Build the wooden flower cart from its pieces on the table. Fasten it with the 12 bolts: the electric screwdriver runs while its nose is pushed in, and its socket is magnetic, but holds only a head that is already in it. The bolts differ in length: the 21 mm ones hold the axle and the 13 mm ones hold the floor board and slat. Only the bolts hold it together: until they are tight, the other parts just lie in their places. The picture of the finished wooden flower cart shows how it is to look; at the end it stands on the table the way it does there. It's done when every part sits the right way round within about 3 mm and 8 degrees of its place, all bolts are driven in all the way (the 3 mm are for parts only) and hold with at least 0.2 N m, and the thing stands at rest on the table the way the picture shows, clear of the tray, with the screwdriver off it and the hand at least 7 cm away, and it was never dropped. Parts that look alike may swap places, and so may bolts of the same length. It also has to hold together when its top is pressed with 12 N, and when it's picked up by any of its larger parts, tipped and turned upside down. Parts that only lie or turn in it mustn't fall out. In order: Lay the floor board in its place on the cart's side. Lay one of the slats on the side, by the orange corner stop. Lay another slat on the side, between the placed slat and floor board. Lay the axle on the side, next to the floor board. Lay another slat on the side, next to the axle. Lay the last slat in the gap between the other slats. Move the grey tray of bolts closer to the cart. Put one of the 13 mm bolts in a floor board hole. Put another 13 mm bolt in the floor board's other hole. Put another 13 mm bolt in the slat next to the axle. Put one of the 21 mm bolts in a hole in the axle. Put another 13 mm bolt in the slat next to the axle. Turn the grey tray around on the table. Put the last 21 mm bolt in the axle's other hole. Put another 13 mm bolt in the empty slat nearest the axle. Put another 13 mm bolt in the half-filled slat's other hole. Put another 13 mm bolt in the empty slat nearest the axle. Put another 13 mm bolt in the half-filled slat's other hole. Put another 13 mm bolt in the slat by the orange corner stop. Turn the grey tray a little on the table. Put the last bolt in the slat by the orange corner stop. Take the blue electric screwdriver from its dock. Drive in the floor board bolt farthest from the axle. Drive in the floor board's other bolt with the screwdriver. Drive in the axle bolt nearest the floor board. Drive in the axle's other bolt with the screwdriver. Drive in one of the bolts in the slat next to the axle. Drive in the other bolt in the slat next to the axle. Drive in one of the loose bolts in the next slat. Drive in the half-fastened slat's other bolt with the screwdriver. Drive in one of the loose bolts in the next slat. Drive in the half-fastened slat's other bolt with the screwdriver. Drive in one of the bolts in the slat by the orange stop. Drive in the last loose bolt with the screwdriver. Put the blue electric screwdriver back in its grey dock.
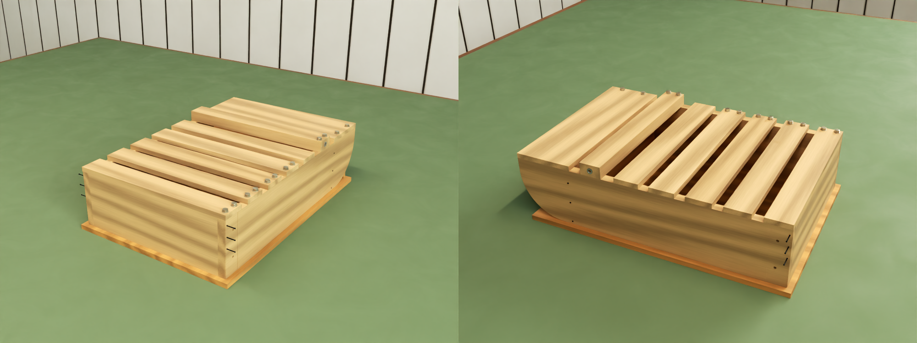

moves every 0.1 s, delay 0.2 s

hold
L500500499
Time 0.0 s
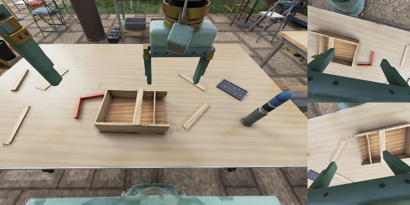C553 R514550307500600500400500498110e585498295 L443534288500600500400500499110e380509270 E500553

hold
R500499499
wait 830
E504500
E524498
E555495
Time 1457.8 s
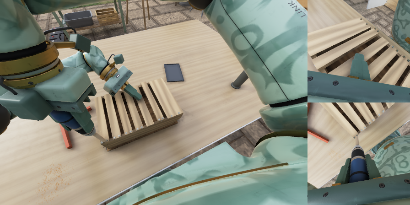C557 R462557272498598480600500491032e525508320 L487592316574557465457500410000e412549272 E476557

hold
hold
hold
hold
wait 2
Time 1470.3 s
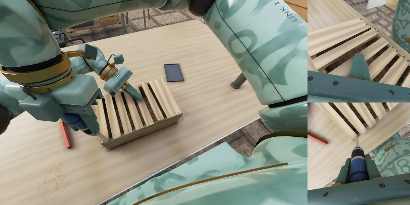C557 R462562273499598479600500491032e525511322 L487592316574557465457500410000e412550272 E476557

hold
hold
R499504501
hold
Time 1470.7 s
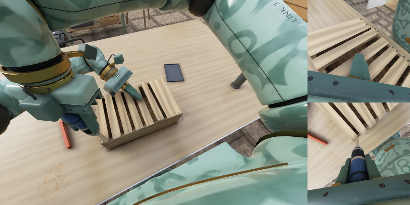C557 R462562273499598479600499491032e525511322 L487592316574557465457500410000e412550272 E476557

hold
R500504500
hold
R499504501
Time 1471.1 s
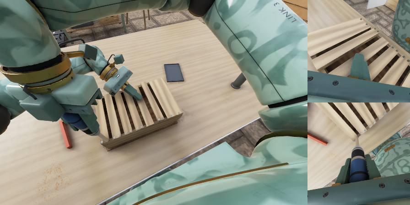C557 R462562274499598479600499491032e525511321 L487592316574557465457500410000e412550272 E476557

hold
hold
hold
hold
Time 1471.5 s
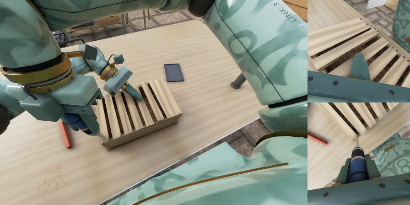C557 R462562274499598479600499491032e525511322 L487592316574557465457500410000e412550272 E476557

hold
Re502491498
hold
hold
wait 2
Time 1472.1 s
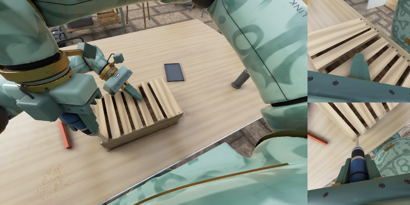C557 R462561273499598479600499491032e526508320 L487591316574557465457500410000e412549272 E476557

R500502501
R500500501
R500497501
R499495500
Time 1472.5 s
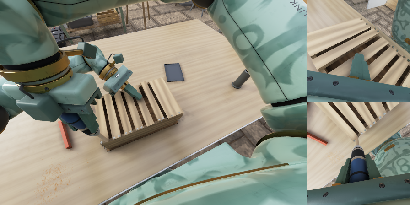C557 R462561273499598479600500491032e526508320 L487591316574557465457500410000e412549272 E476557

R499492500
R498489498
R496489496
R494494495
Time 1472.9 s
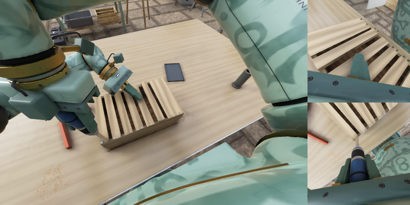C557 R462558272498598480600500491032e526505319 L488590315574557465457500410000e412549272 E476557

R492497496
R492499496
R493500496
R496500497
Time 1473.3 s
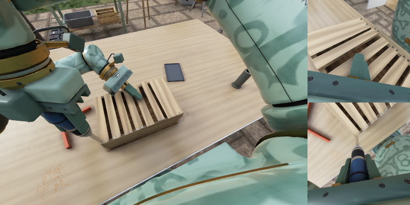C557 R459557271498598480600500491032e523505317 L487591316574557465457500410000e412549272 E476557

hold
R500499500
hold
hold
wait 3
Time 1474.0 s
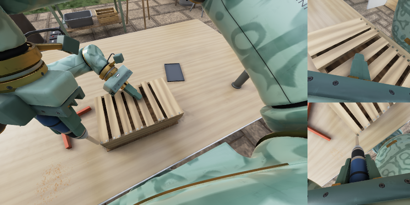C557 R458557270498598480600500491032e522505317 L487591316574557465457500410000e412549272 E476557

hold
hold
hold
hold
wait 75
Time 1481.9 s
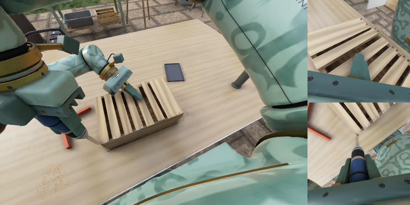C557 R458557270498598480600500491032e522505317 L487591316574557465457500410000e412549272 E476557

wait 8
R501500501
R502500502
R503501502
R504501502
R503501502
R501501502
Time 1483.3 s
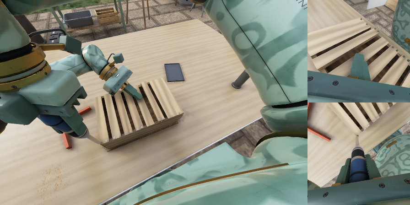C557 R459557270498598480600500491032e523505318 L487591316574557465457500410000e412549272 E476557

R500501501
R500501500
R500501500
R500501500
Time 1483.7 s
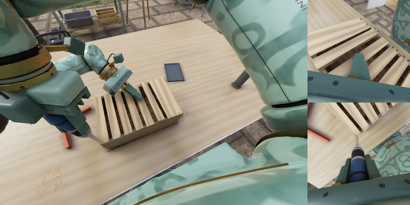C557 R459558271498598480600500491032e523506318 L487591316574557465457500410000e412549272 E476557

hold
R500500501
hold
R500500501
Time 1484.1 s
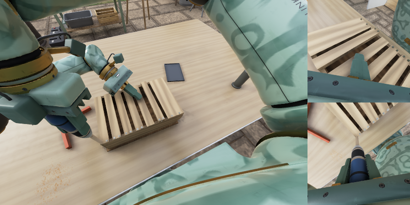C557 R459559271498598480600500491032e523506318 L487591316574557465457500410000e412549272 E476557

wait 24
R500501501
R500503501
R500504501
hold
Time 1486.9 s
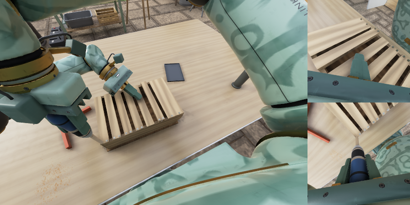C557 R459559271498598479600500491032e523506318 L487591316574557465457500410000e412549272 E476557

R500503500
R500504500
hold
hold
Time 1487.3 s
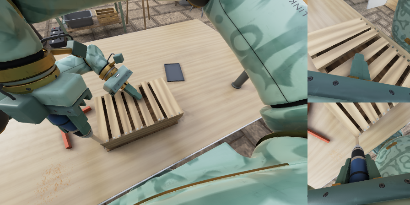C557 R459560271498598479600500491032e523507318 L487591316574557465457500410000e412549272 E476557

R500504501
hold
hold
hold
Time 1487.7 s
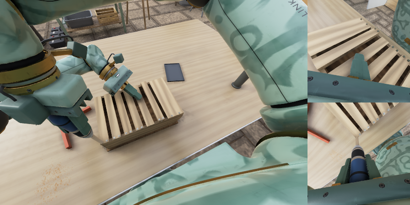C557 R459560271498598479600500491032e523507319 L487591316574557465457500410000e412549272 E476557

R500504500
hold
hold
hold
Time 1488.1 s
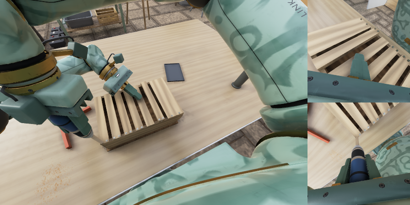C557 R459560271498598479600500491032e523507319 L487591316574557465457500410000e412549272 E476557

R500504501
hold
hold
R500504500
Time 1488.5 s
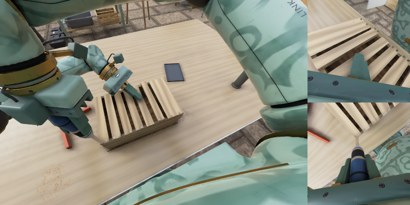C557 R459560271498598479600500491032e523507319 L487591316574557465457500410000e412549272 E476557

hold
hold
R500504501
hold
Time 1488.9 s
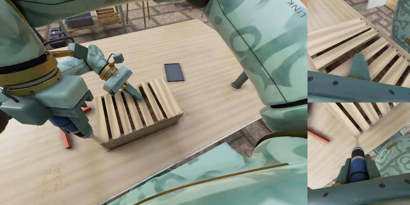C557 R459561271498598479600500491032e523507319 L487591316574557465457500410000e412549272 E476557

hold
R500504500
hold
hold
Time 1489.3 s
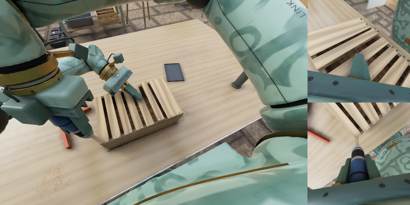C557 R459561272498598479600500491032e523507319 L487591316574557465457500410000e412549272 E476557

R500504501
hold
R500505501
hold
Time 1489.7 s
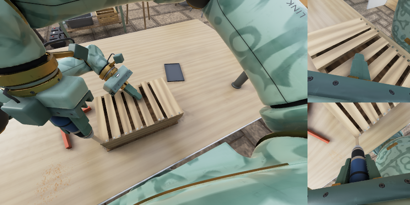C557 R459561271498598479600500492032e523507319 L487591316574557465457500410000e412549272 E476557

R500504500
hold
hold
R500504501
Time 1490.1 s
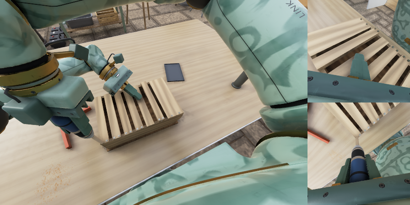C557 R459561271498598479600500491032e523507319 L487591316574557465457500410000e412549272 E476557

hold
hold
R500504500
hold
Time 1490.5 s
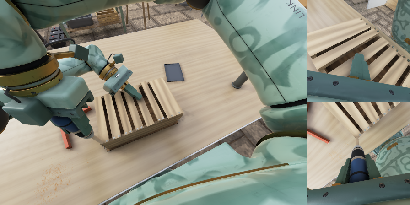C557 R459561271498598479600500492032e523508319 L487591316574557465457500410000e412549272 E476557

hold
R500504501
hold
R500505501
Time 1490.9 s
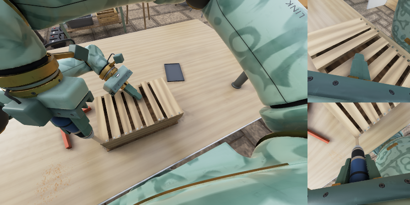C557 R459561271498598480600500493032e523508319 L487591316574557465457500410000e412549272 E476557

hold
R500504501
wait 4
Re501494498
hold
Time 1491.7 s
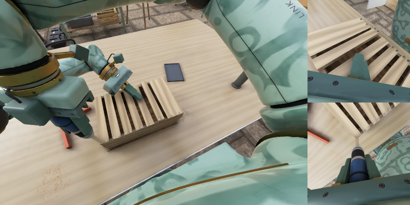C557 R459561272498598479600500492032e523508319 L487591316574557465457500410000e412549272 E476557

R500504500
hold
hold
hold
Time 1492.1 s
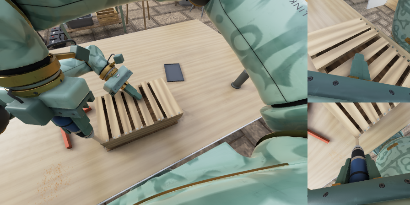C557 R459562272498598479600500492032e523506318 L487591316574557465457500410000e412549272 E476557

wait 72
R500503501
R500502501
R500499501
R500496501
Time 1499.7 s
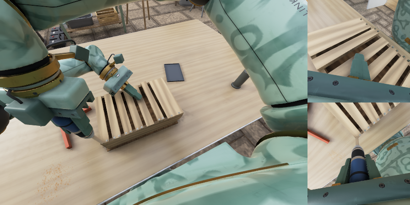C557 R459562272498598479600500492032e523506318 L487591316574557465457500410000e412549272 E476557

R500492501
R500487501501501500500
R504482503501503500500
R510484505501505499500
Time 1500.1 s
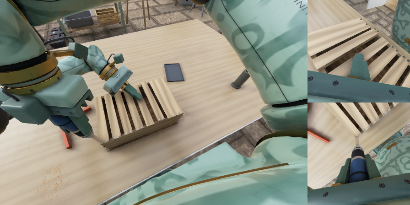C557 R459559272498598479600500491032e523504318 L487591316574557465457500410000e412549272 E476557

R518488509501509498500
R524492513501513497500
R530496515501516497500
R534498517502518497500
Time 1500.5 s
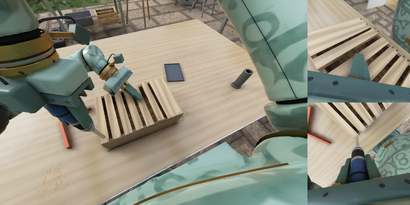C557 R464553275498598481598499481032e531501319 L487591316574557465457500410000e412549272 E476557

R535498518502518497500
R535498518502518496500
R535499518502519496500 L500504500
R535499518502519497500
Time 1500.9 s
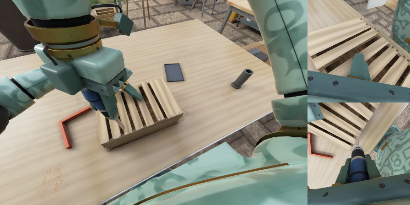C557 R478553282497599485590496456032e547500323 L487591316574557465457500410000e412549272 E476557

R535498517502519497500 L500501499
R535498517502519497500 L500498498
R536498518503518497500 L500492498
R537497519503518498500 L500486499
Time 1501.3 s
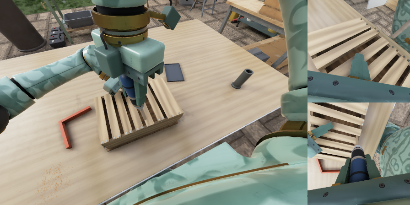C557 R493552290497599488573494432032e564500324 L487591316574557465457500410000e412549272 E476557

R536498518502519498500 L497484498499499502500
R535500518502519498500 L493485496498497503500
R535500519502519498500 L487487494496495506500
R535499519502519498500e540506485 L481488490494493509500
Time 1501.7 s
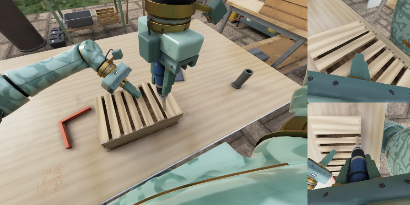C557 R509552298497600492552495414032e582502321 L487586315573559465458498409000e409545271 E476557

R535499519503519498500 L475489488493491512500
R534498519503519499500 L471490486492489513500e478478485
R534497519503519499500 L469491485492488514500
R535497519502519499500 L469492484492487514500
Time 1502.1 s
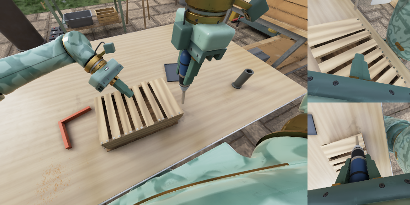C557 R524552306497600497526498403032e599506314 L477580311568566468471485406000e400537265 E476557

R535498519502519499500 L468493484492487514500
R535499519502519499500 L468491485492487513500
R536499519503519500500 L468490485493487513500
R537498519503519500500 L468489485494486513518
